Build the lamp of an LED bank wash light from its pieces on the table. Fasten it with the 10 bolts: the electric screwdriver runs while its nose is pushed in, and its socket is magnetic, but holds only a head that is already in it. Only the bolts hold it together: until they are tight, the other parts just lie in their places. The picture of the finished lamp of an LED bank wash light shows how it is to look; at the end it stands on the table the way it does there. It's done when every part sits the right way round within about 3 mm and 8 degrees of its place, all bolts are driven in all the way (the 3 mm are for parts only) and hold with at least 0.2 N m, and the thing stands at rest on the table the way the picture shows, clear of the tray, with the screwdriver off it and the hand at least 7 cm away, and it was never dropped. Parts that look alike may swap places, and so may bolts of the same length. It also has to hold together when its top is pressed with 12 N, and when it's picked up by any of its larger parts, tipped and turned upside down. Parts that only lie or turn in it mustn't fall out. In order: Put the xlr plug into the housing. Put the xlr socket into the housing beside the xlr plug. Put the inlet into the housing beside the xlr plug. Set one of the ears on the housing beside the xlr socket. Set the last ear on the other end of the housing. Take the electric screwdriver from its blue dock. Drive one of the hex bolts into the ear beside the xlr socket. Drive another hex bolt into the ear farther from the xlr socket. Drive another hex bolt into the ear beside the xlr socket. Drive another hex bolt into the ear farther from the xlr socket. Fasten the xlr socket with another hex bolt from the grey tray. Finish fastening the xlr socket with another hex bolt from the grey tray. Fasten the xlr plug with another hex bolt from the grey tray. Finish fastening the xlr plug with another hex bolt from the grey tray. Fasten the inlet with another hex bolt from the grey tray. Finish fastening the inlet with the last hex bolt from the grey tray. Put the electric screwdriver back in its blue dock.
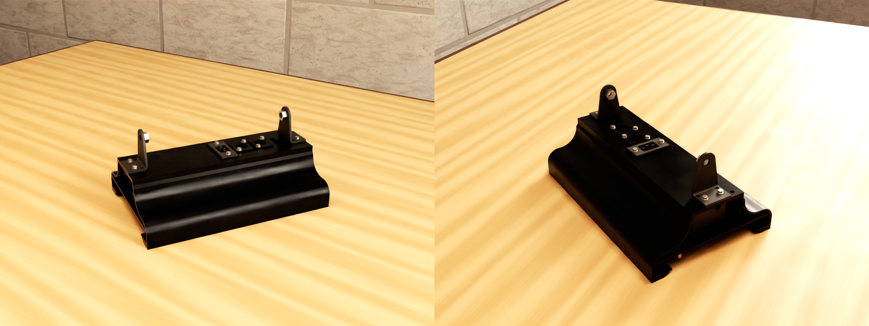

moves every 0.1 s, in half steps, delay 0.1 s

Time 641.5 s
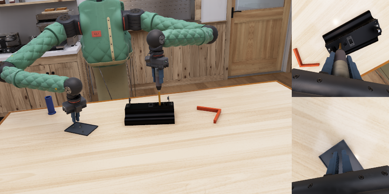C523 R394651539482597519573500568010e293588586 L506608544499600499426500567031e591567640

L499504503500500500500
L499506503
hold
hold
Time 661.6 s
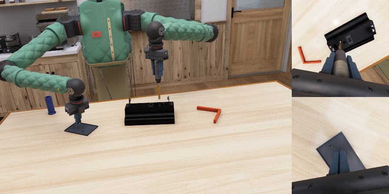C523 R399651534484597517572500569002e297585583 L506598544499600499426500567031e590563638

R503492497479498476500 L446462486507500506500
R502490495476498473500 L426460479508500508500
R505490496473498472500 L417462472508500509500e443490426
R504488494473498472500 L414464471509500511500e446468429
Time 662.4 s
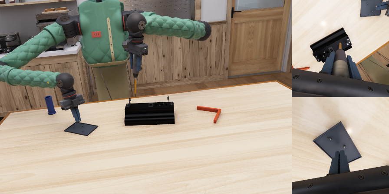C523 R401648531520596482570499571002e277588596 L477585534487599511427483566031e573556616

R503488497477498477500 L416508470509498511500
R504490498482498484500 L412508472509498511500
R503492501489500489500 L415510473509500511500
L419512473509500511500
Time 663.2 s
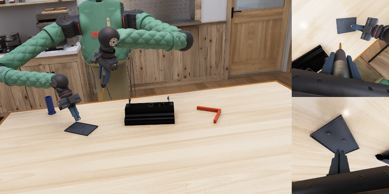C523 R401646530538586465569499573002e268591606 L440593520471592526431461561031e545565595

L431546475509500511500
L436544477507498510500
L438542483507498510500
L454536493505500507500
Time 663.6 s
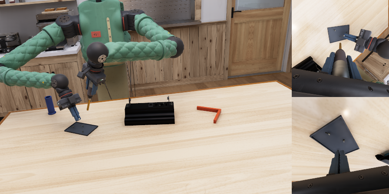C523 R401647530538586465569499573002e269591606 L424603514464587533435451558031e531572589

L468530502504500505500
L485518506
L497510508
L500502506
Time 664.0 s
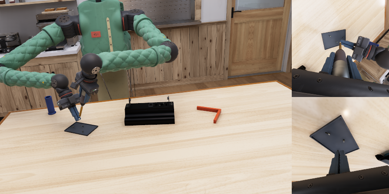C523 R401647530538586465569499573002e269591606 L416611513461585536436447556031e524577588

hold
hold
hold
hold
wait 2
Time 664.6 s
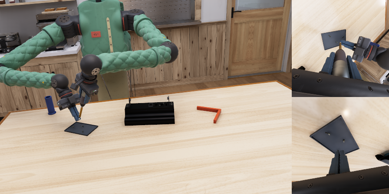C523 R401647530538586465569499573002e269591606 L416612514461585535436447556031e524577588

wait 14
L501498502
L496504506500498500500
L493508509502496499500
L495508509502494499500
R501494502 L496504506501494497500
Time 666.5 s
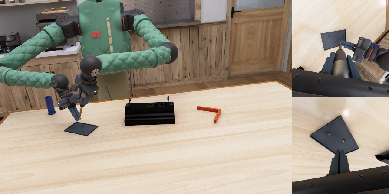C523 R401647530538586465569499573002e269591606 L415613515460585535435447555031e524578588

L500502504503496497500
L500500504504496498500
hold
hold
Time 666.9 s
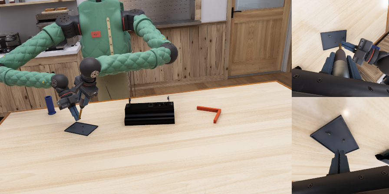C523 R401646530538586465569499573002e269591606 L414615515461585536432447551031e524579588

L503496501
hold
hold
L501496502497500499500
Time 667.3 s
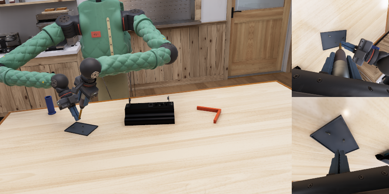C523 R401646530538586465569499573002e269591606 L414615515460585536432447551031e524579589

hold
hold
hold
L503496503
L505496502
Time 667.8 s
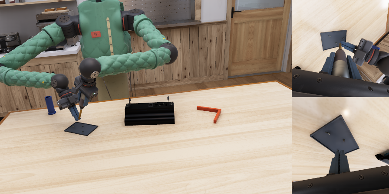C523 R401646530538586465569499572002e269591606 L414615515461585536432447551031e524579588

L506496504498500501500
L504498505
L500496506501494497500
L498496505504490494500
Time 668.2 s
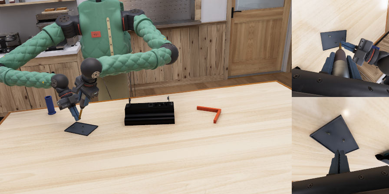C523 R401646530538586465569499573002e269591606 L415615516460585535433447551031e525580589

L496496502501498497500
L497498499495510504500
L502500499492516508500
R503496503 L505500502492514508500
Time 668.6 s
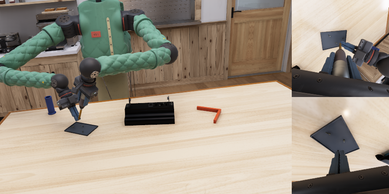C523 R401646530537586465569499572002e269591606 L414615515461585535432447551031e524579589

L504498505496502502500
L502496506502488495500
L502494504507482491500
L501496502508482492500
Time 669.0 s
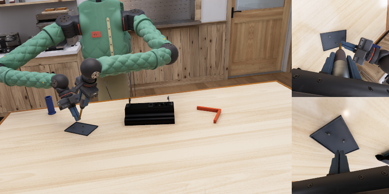C523 R401647530537586465569499573001e269591606 L414616516460585535434447553031e525580589

L501496502504488494500
hold
hold
R502496504498500501500
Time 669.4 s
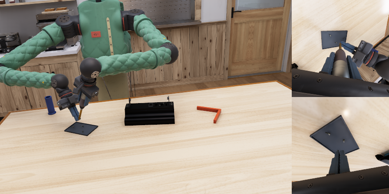C523 R401646530538586465569499573002e269591606 L414616516460585535427448545031e525579589

hold
R501496502
Le489496494
hold
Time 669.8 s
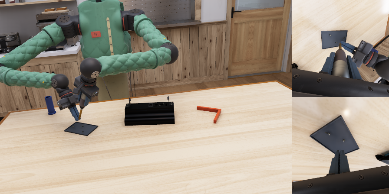C523 R401646530537586465569500573002e269591606 L414616516460585535427448545031e525579589

hold
hold
hold
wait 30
R501496502500500500515
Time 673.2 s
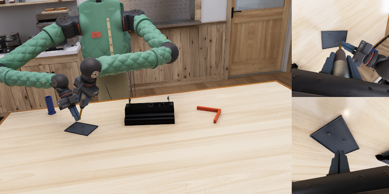C523 R401646530537586465569500573002e269591606 L414616516460585535427448545031e525578589

hold
hold
hold
hold
R503498503 L504488500501500502500
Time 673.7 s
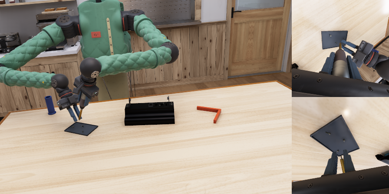C523 R401646530538586465569500573017e268591606 L414616516461585534427448545031e525578589

L510480498
L523468497499500498500
L535454500497500497500
R499498503502500504500 L553442512493502494500
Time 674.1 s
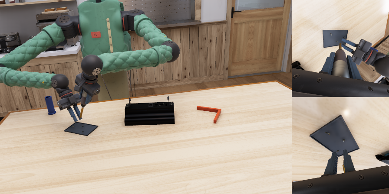C523 R401647530538586465569500573017e269591606 L418611515461586534427449545031e526576589

R495498504506498508500 L567440524491504493500
R492500506513498516500 L573440530488504492500
R487502505518498523500 L575440529489504489500
R485502506521496528500 L579442532489504489500
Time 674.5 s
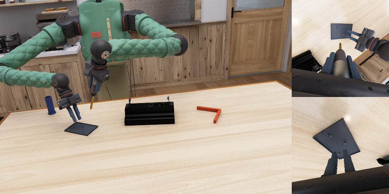C523 R400647531530591472568500573017e270590603 L432599519467590528425457551031e538569592

R482502508521494528500 L579448532490504491500
R484500509522496527500 L580460536490504491500
R482500510523496529500 L584470538489504489500
R482500510523494529500 L587478541489504489500
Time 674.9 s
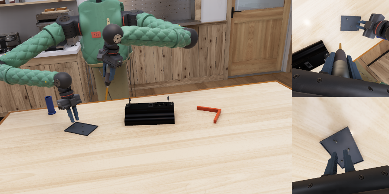C523 R395648532511599488565502576017e276586596 L449590526475595520424468556031e553562600

R482498510524494527500 L591480542489504489500
R482498508524496527500 L591480542490504491500
R482498508522496527500 L591480540489504489500
R485502506519496525500 L589492541491504489500
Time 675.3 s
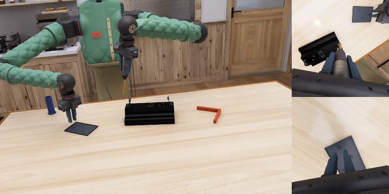C523 R391648534491599506562501579017e284583589 L469587535483598513424479561031e569558611

R489508505517496519500 L589504541491506489500
R493510505509498511500 L590514542489506489500
R497508503 L585520542489504489500e551500563
R496504502501500502500 L581526544491504489500
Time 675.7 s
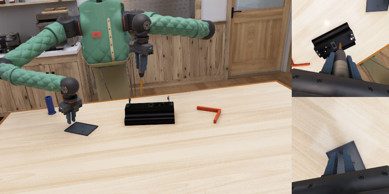C523 R389650535479597515560500580017e290582585 L489589543491600505425490565031e582557626

R498500501 L572526537492504491500
L552532526494502492500
L531534513496502495500
R498498501 L513528505
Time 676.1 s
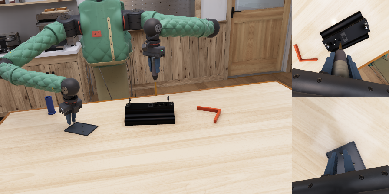C523 R389650535479596516560500580017e291582585 L503597550498600499426499567031e593557640

L503516501
L496506502
hold
hold
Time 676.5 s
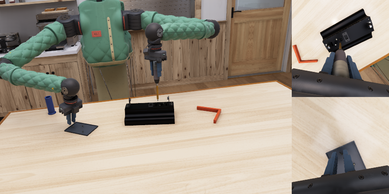C523 R389651535479596516560500580017e291582585 L504601550498600499426500567031e594559642

L499494503
hold
hold
hold
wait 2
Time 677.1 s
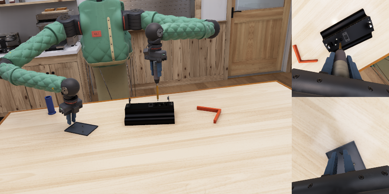C523 R389651535479596516560500580017e291582585 L505601550498600499426500567031e594559642

hold
hold
hold
hold
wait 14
